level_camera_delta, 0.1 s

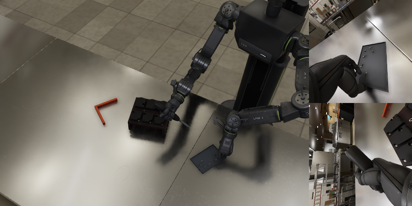R 48 1101 842, -6 -24 -97, -76 64 -12, 0, tips 30 55 86, 17 30 60, 5 28 60, -8 25 56, -18 25 53. L 308 1307 787, -8 99 15, 25 -12 96, 2, tips 14 -28 90, 15 -50 92, 6 -36 62, -8 -34 55, -18 -33 50. Base. Camera 1326, 0 76 65, 100 0 0

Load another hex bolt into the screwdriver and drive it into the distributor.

R500499500500500500500t498504498i501507486m500509489r498512486l499510484 L501502500493478501498t500499499i500502499m500500497r500500498l500500498 B500500500
